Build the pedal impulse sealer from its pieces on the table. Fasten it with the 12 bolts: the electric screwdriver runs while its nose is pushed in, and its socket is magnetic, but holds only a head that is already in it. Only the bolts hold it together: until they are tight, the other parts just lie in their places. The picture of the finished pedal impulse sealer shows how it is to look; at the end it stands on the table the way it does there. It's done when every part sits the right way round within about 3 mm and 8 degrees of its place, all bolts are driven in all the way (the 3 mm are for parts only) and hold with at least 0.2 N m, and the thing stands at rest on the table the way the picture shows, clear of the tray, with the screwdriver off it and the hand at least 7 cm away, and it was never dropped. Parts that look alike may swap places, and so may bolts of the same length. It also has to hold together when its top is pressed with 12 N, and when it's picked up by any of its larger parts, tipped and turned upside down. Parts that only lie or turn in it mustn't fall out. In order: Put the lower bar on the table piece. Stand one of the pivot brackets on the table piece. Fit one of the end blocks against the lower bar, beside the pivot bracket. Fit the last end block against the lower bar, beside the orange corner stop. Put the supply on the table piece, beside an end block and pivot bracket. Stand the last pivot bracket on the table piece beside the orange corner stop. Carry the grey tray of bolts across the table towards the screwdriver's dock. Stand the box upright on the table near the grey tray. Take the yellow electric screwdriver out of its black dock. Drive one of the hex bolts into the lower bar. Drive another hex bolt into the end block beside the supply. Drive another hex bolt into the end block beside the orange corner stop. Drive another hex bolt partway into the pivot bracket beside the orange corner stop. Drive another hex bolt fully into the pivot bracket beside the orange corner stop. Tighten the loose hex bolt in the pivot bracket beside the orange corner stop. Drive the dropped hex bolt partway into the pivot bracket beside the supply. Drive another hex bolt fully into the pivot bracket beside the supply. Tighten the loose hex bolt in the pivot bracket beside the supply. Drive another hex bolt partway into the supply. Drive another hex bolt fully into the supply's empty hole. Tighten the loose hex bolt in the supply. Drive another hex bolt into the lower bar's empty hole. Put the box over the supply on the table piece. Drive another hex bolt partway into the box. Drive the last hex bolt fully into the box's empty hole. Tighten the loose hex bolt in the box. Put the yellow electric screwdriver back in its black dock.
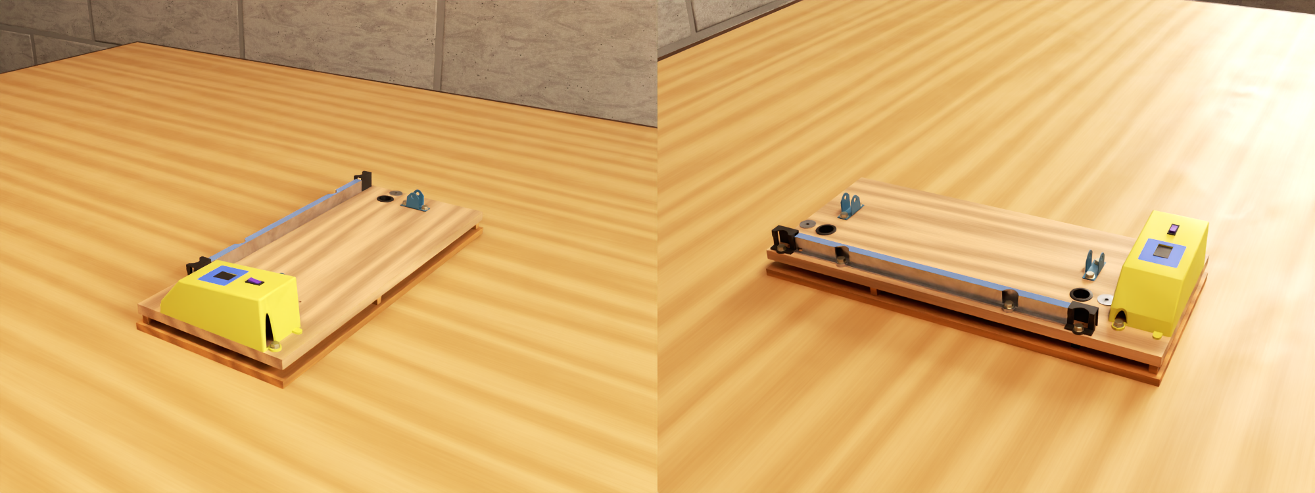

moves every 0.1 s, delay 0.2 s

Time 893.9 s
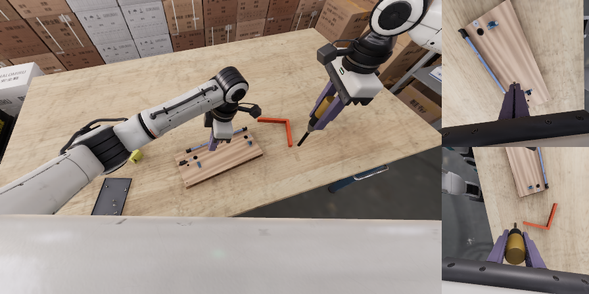C559 R568595329500600500500500600034e623535273 L492630328479598496512498401002e443575295

R481499509501495500500 L483500497499496500500 B492499564
R490499505 L490500498499498500500 B492499561
R500499500 L499500499 B493500553
R508499495500502500500 L507500501501502501500 B495500541
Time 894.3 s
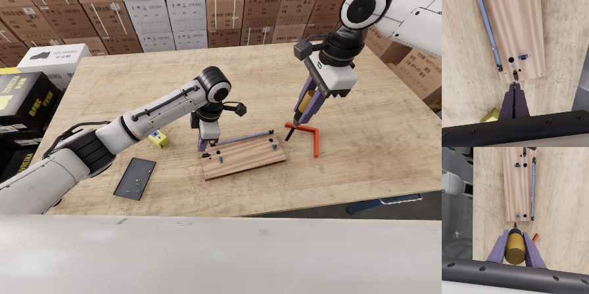C559 R559594334501600500492500600034e616535280 L484630327481598494519497402002e436576294

R516499491500504500500 L516500503501504501500 B497500525
R525499488500506501500 L524500503500506500500
R527499486500506501500 L525499502500506500500
R520499489500505500500 L520499501501505500500
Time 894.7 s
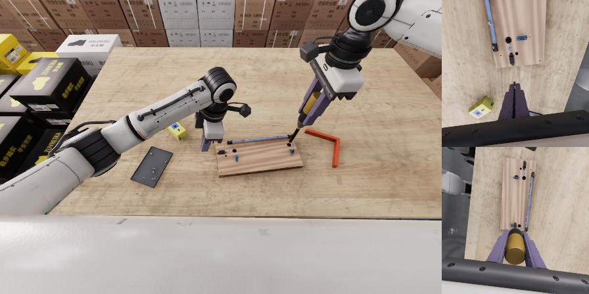C559 R564594331501600500496500600034e617535280 L488630328480598495515498401002e437576293

R510499494 L511500501
R503499497 L503501501500501500500
hold
hold
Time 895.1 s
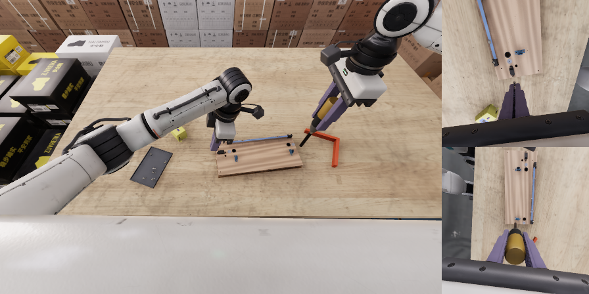C559 R571594327501600500502500600034e623536273 L495630328479598496509498400002e443575293

R500499500
hold
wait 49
R499498500500498500500 L502500500501500498500
R498496499500494500500 L508501500502499493500
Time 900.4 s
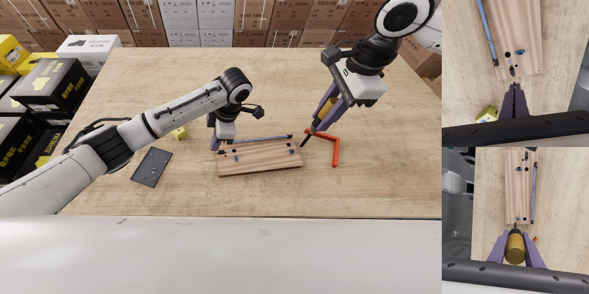C559 R571594327501600500502500600034e623536273 L495630328479598496509498400002e444574294

R495493499500489500500 L517503499503498486500
R491490499500481500500 L530505499505497477500
R488490499500475500500 L542506498507497470500
R485493498500472500500 L550505498508497467500
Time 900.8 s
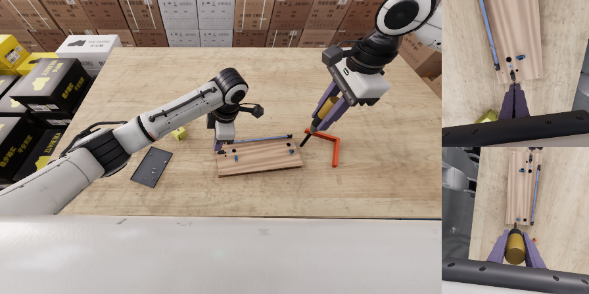C559 R570593327501600500492500600034e623535274 L499631328490600499510500401002e441577292

R483495498500471500500 L555504497507496465500e483529470
R482497498500471500500 L557503497506496464500
R481499499500471500500 L556500497506497464500
R481500498500471500500e491498510 L552498497507497464500
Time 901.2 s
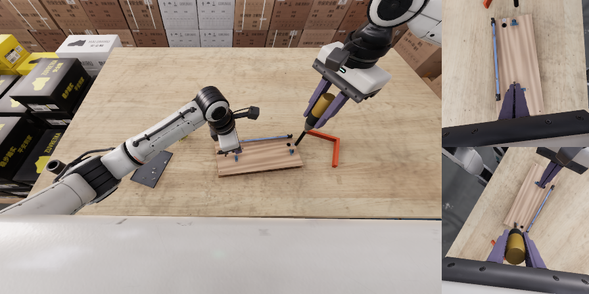C559 R564590327501600500452500588034e620535277 L520633327537592510516504401002e433589281

R482499498500471500500 L544499498506497466500e500521465
R483498499500471500500 L532503499504498472500
R485500499500472501500 L520506500503498480500
R489505498500475501500 L510510500502498490500
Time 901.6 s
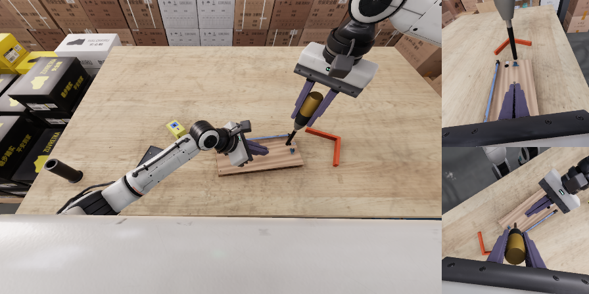C559 R556589326501600500418501558034e615533282 L542633325578560518522501402002e432600265

R492507499500481500500 L504508500501499496500
R495510500500488500500 L501506499
R497511501500494500500
R499510500
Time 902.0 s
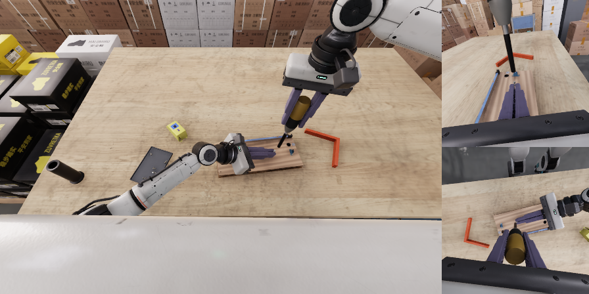C559 R550592326500600500403500524034e612534284 L548637325588543522524500403002e433603260

R500506500
R500502500
hold
hold
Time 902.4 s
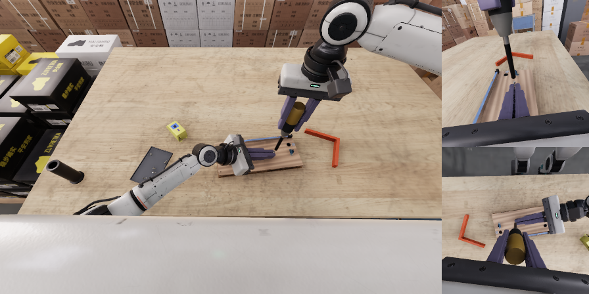C559 R550597326500600500402500518034e612536285 L548638325588543522524500403002e433603260

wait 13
R500501499
R500504499500499500500
R500505499
R500505500
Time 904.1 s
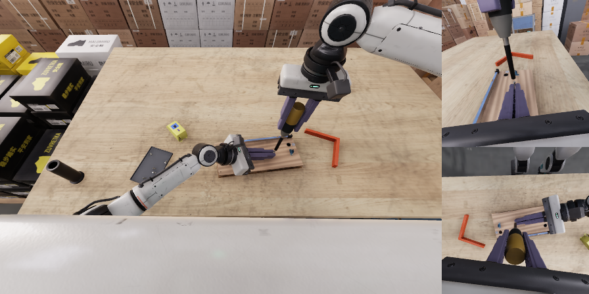C559 R550597326500600500402500518034e612537285 L548638325588543522524500403002e433603260

R500505500
R500503500
R500501500
hold
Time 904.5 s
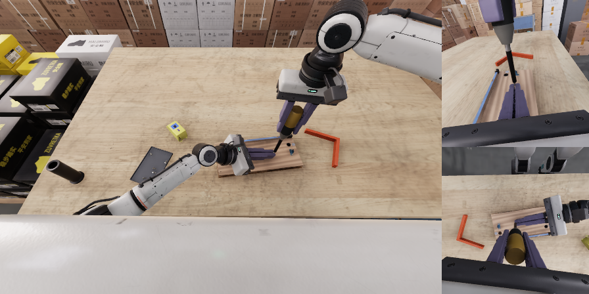C559 R550600326500600500402500518034e612538285 L548638325588543522524500403002e433603260

hold
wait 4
R499500500500508500500
R499499500500519500500
R500499500501525500500
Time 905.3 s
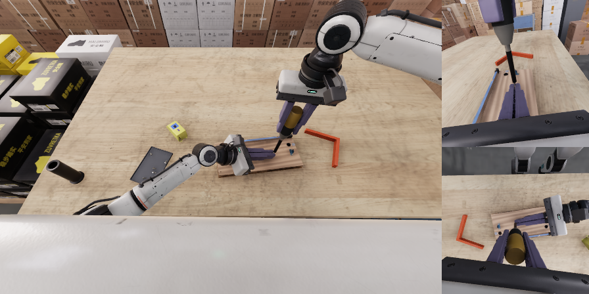C559 R550600326500600500402500519034e612538285 L548638325587543522524500403002e434603260

R500499499500526500500 L499501500500500500497
R500499500500526500500 L499501500500500500504
R500499500500526500500
R500499500500518500500
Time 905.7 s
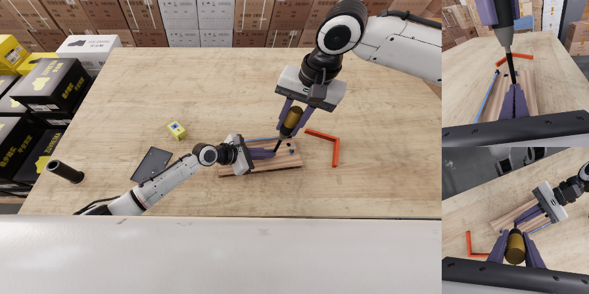C559 R549600326500600500416500554034e612539284 L548638325588543522524500403002e433603260

R500499500499507500500
hold
R500498499500500499500
hold
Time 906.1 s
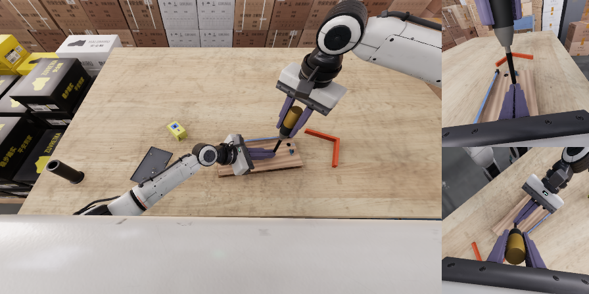C559 R549600326500600500430500571034e612539284 L548638325588543522524500403001e433603260

hold
hold
hold
hold
hold
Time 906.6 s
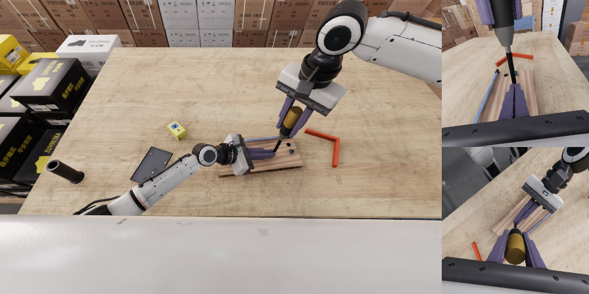C559 R549600325500600501429500571034e612539284 L548638325588543522524500403001e433603260

R500499500499497500500
R501499500499487499500
R501499499500479499500 L500500500
R501499499500476499500
R501499500500478500500
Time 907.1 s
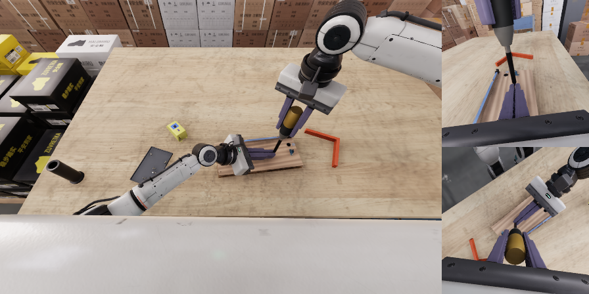C559 R549600325500600500421500561034e612539284 L548638325588543522524500403001e433603260

R500499500500488500500
R500498500500497499500
hold
hold
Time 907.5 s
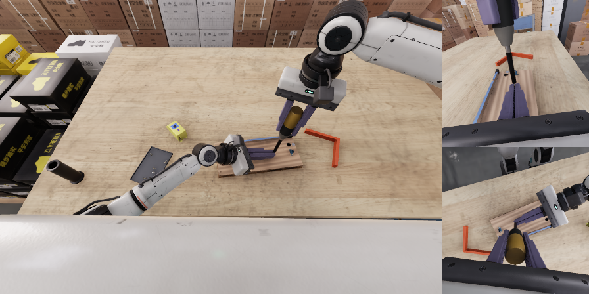C559 R549600325500600501408500539034e612539284 L548638325588543522524500403001e433603260

hold
hold
hold
hold
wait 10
